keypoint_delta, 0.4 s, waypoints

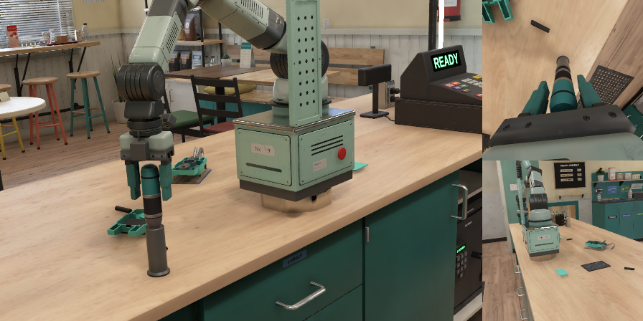R -200 378 1206, 0 100 0, 97 0 -24, 56. Camera 552, -1 26 97, 100 5 0

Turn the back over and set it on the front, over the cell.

R501437500496500501505500499
